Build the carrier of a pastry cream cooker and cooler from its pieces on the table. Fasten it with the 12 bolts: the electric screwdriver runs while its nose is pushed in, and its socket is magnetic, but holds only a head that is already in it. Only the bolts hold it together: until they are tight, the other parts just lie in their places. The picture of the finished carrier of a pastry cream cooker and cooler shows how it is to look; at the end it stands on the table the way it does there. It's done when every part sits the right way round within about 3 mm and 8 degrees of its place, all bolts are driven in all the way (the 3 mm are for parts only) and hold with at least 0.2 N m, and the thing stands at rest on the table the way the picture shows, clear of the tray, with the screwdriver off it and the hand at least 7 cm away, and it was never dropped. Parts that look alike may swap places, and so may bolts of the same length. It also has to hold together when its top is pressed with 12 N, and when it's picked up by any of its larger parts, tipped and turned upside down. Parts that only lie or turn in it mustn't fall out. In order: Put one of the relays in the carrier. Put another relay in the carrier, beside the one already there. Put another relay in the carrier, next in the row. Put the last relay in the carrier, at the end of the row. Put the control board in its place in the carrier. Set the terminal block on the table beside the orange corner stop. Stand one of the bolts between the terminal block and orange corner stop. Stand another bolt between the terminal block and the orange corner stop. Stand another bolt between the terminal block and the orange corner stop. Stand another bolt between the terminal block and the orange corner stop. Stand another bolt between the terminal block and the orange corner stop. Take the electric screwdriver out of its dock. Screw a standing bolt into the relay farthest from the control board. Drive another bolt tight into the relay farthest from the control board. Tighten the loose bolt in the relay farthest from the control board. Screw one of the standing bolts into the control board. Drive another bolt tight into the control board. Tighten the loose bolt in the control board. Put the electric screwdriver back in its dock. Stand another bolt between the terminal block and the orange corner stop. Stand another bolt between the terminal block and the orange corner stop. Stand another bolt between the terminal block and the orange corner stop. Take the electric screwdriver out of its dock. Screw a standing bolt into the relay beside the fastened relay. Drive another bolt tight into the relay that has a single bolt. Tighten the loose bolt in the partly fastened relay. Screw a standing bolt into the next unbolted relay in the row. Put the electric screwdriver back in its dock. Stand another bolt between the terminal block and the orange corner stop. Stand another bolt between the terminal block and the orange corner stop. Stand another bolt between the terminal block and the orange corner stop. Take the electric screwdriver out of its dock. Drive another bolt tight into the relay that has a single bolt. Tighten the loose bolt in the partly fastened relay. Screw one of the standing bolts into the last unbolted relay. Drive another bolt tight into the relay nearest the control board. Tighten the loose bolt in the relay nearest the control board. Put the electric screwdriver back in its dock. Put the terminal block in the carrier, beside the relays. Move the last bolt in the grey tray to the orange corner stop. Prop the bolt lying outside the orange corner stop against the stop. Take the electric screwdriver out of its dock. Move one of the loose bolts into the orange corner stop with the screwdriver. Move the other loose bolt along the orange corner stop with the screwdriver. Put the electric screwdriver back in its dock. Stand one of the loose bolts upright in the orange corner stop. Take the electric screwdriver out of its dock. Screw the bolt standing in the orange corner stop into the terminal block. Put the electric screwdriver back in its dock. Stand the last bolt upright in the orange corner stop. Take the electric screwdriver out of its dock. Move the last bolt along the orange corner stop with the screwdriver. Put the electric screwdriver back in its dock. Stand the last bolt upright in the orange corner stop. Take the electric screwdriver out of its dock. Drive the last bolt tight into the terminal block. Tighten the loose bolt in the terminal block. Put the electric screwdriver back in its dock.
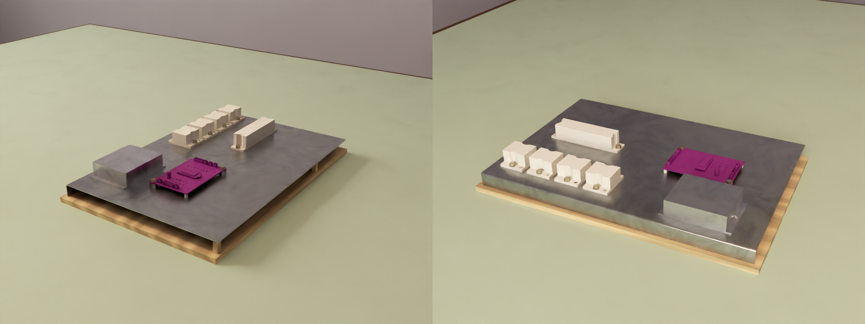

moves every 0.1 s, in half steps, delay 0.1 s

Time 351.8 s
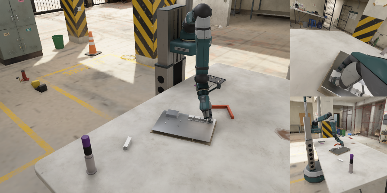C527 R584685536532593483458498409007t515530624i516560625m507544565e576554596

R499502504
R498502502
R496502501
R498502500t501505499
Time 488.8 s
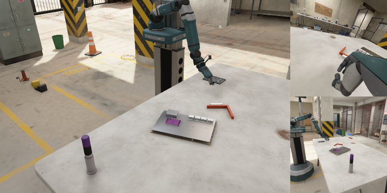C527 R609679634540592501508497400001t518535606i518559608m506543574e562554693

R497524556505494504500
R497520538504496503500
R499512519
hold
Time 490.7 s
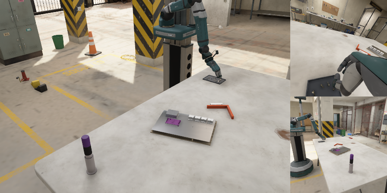C527 R634684673537593505513500401001t518535606i518559608m506543574e591553723

B480500500
R496500497 B490500496
R486500491500502500500 B486500484
R468500483500508500500 B473501466
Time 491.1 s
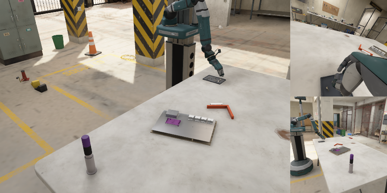C527 R637684676537593504512500401001t518535606i518559608m506543574e594553727

R452498478500512500500 B459502451
R444498480500512500500 B450503443
R449500483500510500500 B448503440
R470500492 B453502445
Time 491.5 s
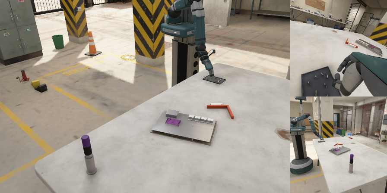C527 R617683676537593495485500401001t518535606i518559608m506543574e589553735

R496500498 B462502456
R524500503500494500500 B475501471
R549502507500490500500
R563502509500486500500
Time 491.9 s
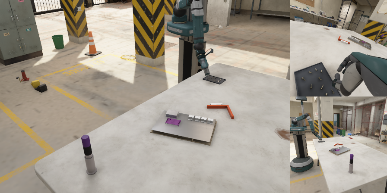C527 R616683680536593492478500402001t518535606i518559608m506543574e592553740

R553500510500488500500
R532498508
R515498505
hold
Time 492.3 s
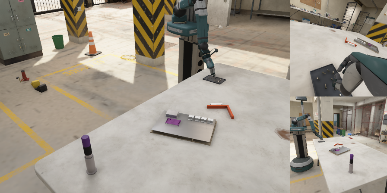C527 R626683681537593494485500401001t518535606i518559608m506543574e598553742

R501500501
R503500503500500500500
hold
hold
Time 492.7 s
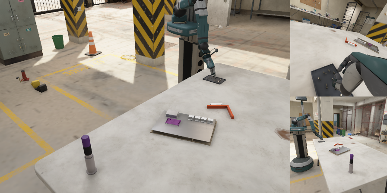C527 R626684681537593495485500401001t518535606i518559608m506543574e598553742

hold
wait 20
R496504504
R487514510
R481522512500502500500
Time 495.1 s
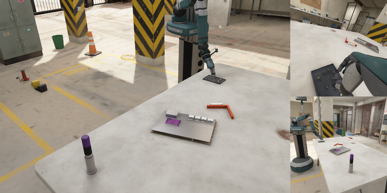C527 R625684682537593494485500401001t518535606i518559608m506543574e598554742

R486524511
R493520507
R497508503500500500500
R497502500
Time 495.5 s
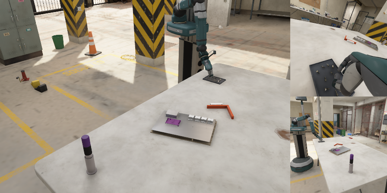C527 R623689684537593494484500401001t518535606i518559608m506543574e597557740

hold
hold
hold
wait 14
R506502495500498500500
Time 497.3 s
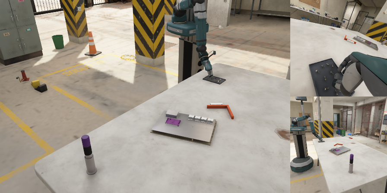C527 R623689684537593494484500401001t518535606i518559608m506543574e597557740

R515506486500496503500
R516512485500494503500
R513514488500496503500
R507516493
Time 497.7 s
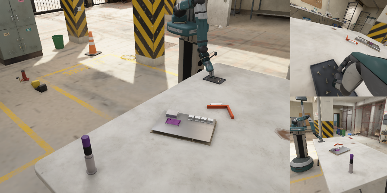C527 R625691681535593495487500401001t518535606i518559608m506543574e599560740

R501518499
R500518500500500500500
R499516501
R499510501
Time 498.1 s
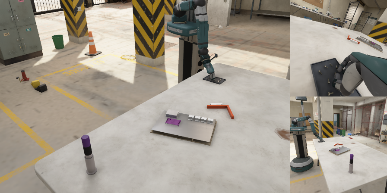C527 R626694681535594496487500401001t518535606i518559608m506543574e599563739

hold
hold
hold
hold
hold
hold
hold
hold
hold
hold
hold
hold
R500502500
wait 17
Ri500501500
hold
Rt499499500
hold
Rt499499501
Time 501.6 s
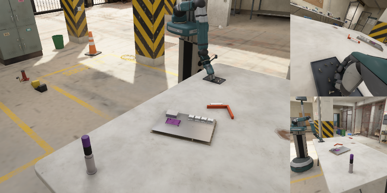C527 R626696681535594496487500401002t517535606i518559608m506543574e599564739

hold
Rt500501501i500499501
Rt500504500i500496500
Ri500495500
Ri500495500
Rt500502500i501495500
R501500501
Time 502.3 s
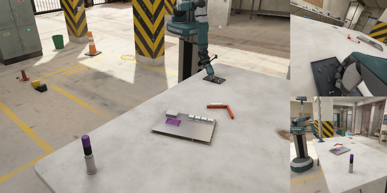C527 R626696681535594496487500401000t517538606i519555608m506543574e599564739

R501498501t500498500i500498500
R500494500t500501499i500497499m500500498
R500488500m500500497
R500482500m500500497
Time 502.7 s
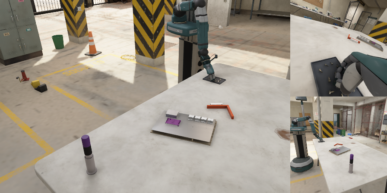C527 R626695681535594496487500401000t517538606i519551608m506543573e599563739

R500478500m500500497
R500478500i500498499
R500480500m500500498
R500488500t500502500
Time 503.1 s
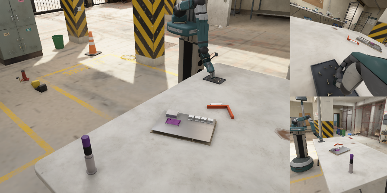C527 R626691681535594496487500401000t517539606i519550608m507543570e599560740

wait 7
Rm500501499
hold
hold
hold
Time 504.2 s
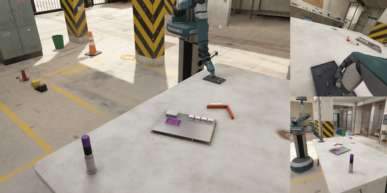C527 R626690681535594496487500401000t517539606i519550608m507544568e599558740

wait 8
R492494497500502500500i500500499m500499501
R480490494500504500500t500498500i499505500m500499503
R479494495500504500500t500496500i499508500m500499504
R485502495i499508500m500499504
R492504497500502500500m500500502
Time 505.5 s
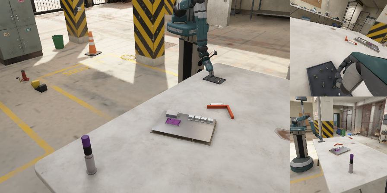C527 R623688680535594495485500401000t517538606i519554607m507543571e597557740

Ri500502500m500500502
hold
hold
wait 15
R506502503500498500500
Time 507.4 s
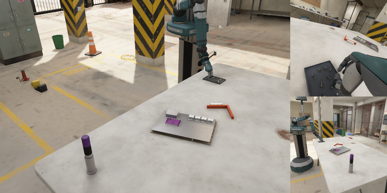C527 R622689679535594495484500401001t517535606i518559608m507543574e596558740

R517506506500496500500
R522510509501494501500
R518514508500494503500
R511518506
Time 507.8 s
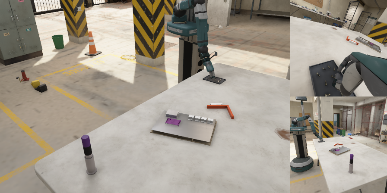C527 R626691681534594496488500401001t517535606i518559608m507543574e599560740

R507520504500498500500
R504518502
R501516501
R500514503
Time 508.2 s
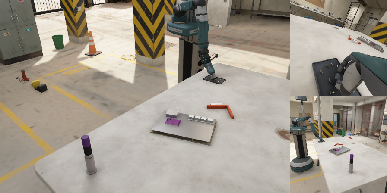C527 R627695681534594496489500401001t517535606i518559608m507543574e600563739

hold
hold
hold
R500500500
hold
Rt501499501
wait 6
Rt500499500
Rt499499500
hold
hold
Rt499499501
hold
hold
hold
hold
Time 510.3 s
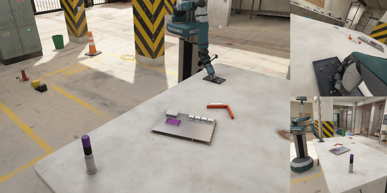C527 R627696681534594496489500401002t518534606i518559608m507543574e600564739

hold
Rt500500501i500499500
Rt500504500i500495500
hold
Rt500504500i501495500
Ri501495500
hold
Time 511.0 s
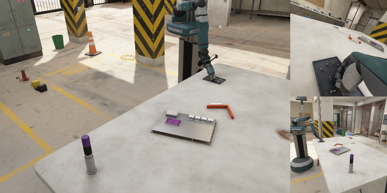C527 R627696681534594496489500401000t518538606i519554608m507543574e600564739

R501498499t500498500i500499500
R501494499t500501499i500498499m500501499
R500490500i500497499m500500497
R500484500
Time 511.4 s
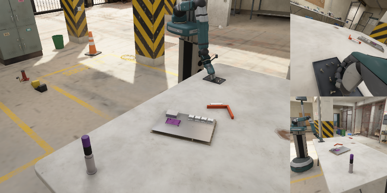C527 R627695681534594496489500401000t518538606i519552608m507543573e600563739

R500480500m500500497
R500478500t500502499m500500497
R500478500
R500484500
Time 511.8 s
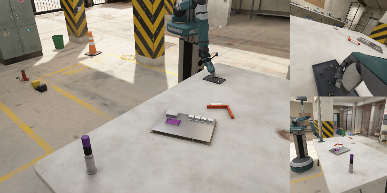C527 R627690681534594496489500401000t518538606i519551608m507543569e599559740

hold
hold
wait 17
Ri501498498
R485496495499506499500
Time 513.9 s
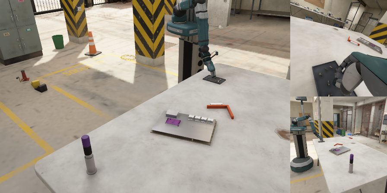C527 R627689681534594496489500401000t518538606i519551608m507543568e599558740

R464490488497512494500
R443482477497520491500
R426478471498526489500
R417478471496530487500
